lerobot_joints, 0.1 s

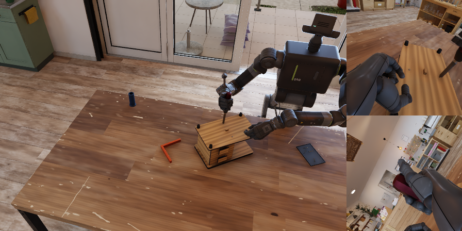R joints -8 29 34 123 91 -27 51, 433 -372 1115, 60 75 27, 76 -64 10, 0, tips 66 96 78, 21 34 82, 6 28 68, -11 27 64, -27 39 73. L joints 77 -3 -82 72 74 -36 59, 462 -284 970, -36 -65 -67, -87 49 0, 6, tips 17 -32 106, 18 -62 108, 6 -44 74, -10 -41 65, -21 -39 59. Torso joints 283. Base. Camera 1574 -375 2065, -70 -20 -69, -27 96 -1
{"right_j1.pos": -8.4, "right_j2.pos": 29.1, "right_j3.pos": 33.7, "right_j4.pos": 123.5, "right_j5.pos": 90.7, "right_j6.pos": -26.8, "right_j7.pos": 51.4, "right_grip.pos": 0, "right_thumb_x.pos": 66.4, "right_thumb_y.pos": 95.8, "right_thumb_z.pos": 77.8, "right_index_x.pos": 20.7, "right_index_y.pos": 33.7, "right_index_z.pos": 81.5, "right_middle_x.pos": 5.5, "right_middle_y.pos": 27.9, "right_middle_z.pos": 68.0, "right_ring_x.pos": -10.7, "right_ring_y.pos": 27.3, "right_ring_z.pos": 64.5, "right_little_x.pos": -27.3, "right_little_y.pos": 39.0, "right_little_z.pos": 72.5, "left_j1.pos": 77.2, "left_j2.pos": -3.0, "left_j3.pos": -81.6, "left_j4.pos": 71.6, "left_j5.pos": 74.1, "left_j6.pos": -35.7, "left_j7.pos": 59.3, "left_grip.pos": 6, "left_thumb_x.pos": 17.1, "left_thumb_y.pos": -32.3, "left_thumb_z.pos": 106.1, "left_index_x.pos": 18.0, "left_index_y.pos": -62.3, "left_index_z.pos": 107.8, "left_middle_x.pos": 6.0, "left_middle_y.pos": -43.8, "left_middle_z.pos": 73.8, "left_ring_x.pos": -9.6, "left_ring_y.pos": -40.7, "left_ring_z.pos": 65.5, "left_little_x.pos": -21.2, "left_little_y.pos": -38.5, "left_little_z.pos": 59.5, "t1.pos": 282.8, "forward.pos": 0.0, "left.pos": 0.0, "turn_left.pos": 0.0}

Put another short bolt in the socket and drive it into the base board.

{"right_j1.pos": -9.0, "right_j2.pos": 28.9, "right_j3.pos": 33.8, "right_j4.pos": 123.7, "right_j5.pos": 90.0, "right_j6.pos": -26.8, "right_j7.pos": 52.6, "right_grip.pos": 0, "right_thumb_x.pos": 64.4, "right_thumb_y.pos": 95.2, "right_thumb_z.pos": 80.3, "right_index_x.pos": 21.0, "right_index_y.pos": 33.0, "right_index_z.pos": 75.4, "right_middle_x.pos": 5.6, "right_middle_y.pos": 29.7, "right_middle_z.pos": 62.4, "right_ring_x.pos": -10.7, "right_ring_y.pos": 28.9, "right_ring_z.pos": 59.6, "right_little_x.pos": -27.3, "right_little_y.pos": 39.1, "right_little_z.pos": 69.6, "left_j1.pos": 77.2, "left_j2.pos": -3.0, "left_j3.pos": -81.6, "left_j4.pos": 71.6, "left_j5.pos": 74.1, "left_j6.pos": -35.7, "left_j7.pos": 59.3, "left_grip.pos": 6, "left_thumb_x.pos": 17.1, "left_thumb_y.pos": -32.3, "left_thumb_z.pos": 106.2, "left_index_x.pos": 18.0, "left_index_y.pos": -61.9, "left_index_z.pos": 107.7, "left_middle_x.pos": 6.2, "left_middle_y.pos": -43.2, "left_middle_z.pos": 73.1, "left_ring_x.pos": -9.6, "left_ring_y.pos": -40.7, "left_ring_z.pos": 65.6, "left_little_x.pos": -20.8, "left_little_y.pos": -38.7, "left_little_z.pos": 58.9, "t1.pos": 282.7, "forward.pos": 0.1, "left.pos": 0.0, "turn_left.pos": 0.0}
